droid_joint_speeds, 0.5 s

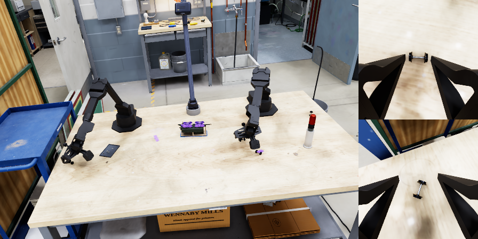R joints -24 29 95 -46 61 109, 427 -771 37, -19 -60 -78, -95 30 0, 66. L joints 24 38 78 18 93 30, 411 248 27, -53 -9 -84, -17 99 0, 43. Camera 1719 -132 1003, -85 1 -52, 7 99 -9

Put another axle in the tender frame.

[0.00, 0.00, 0.00, 0.00, 0.00, 0.00, 0.00, 0.00, 0.00, 0.02, 0.00, -0.02, 0.00, 0.40]
